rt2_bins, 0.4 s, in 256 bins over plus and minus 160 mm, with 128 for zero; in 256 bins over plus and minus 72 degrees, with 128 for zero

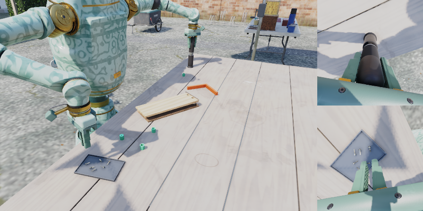R 321 -437 93, 0 -1 -100, -93 37 -1, 9. L 300 716 160, 0 0 -100, -57 -82 0, 36. Base. Camera 813 -886 577, -38 79 -48, 90 44 0

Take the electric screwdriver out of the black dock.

0 128 128 128 128 128 128 233 128 128 133 128 128 128 195 128 128 128
